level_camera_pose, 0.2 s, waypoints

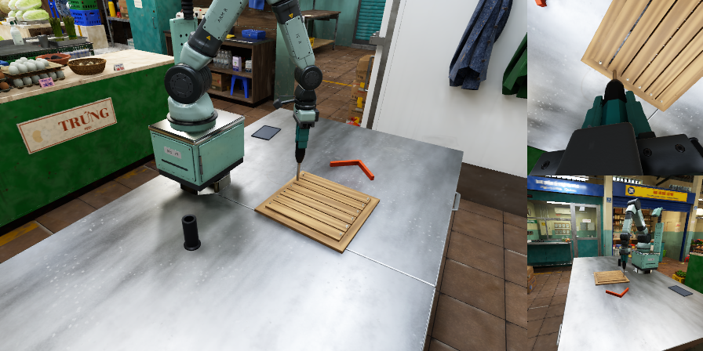R 139 466 965, -1 100 0, 14 0 -99, 32. Camera 649, 1 53 85, 100 -2 0
R535616491499600500514500401032

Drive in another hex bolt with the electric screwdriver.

R535617491499600500514500401022
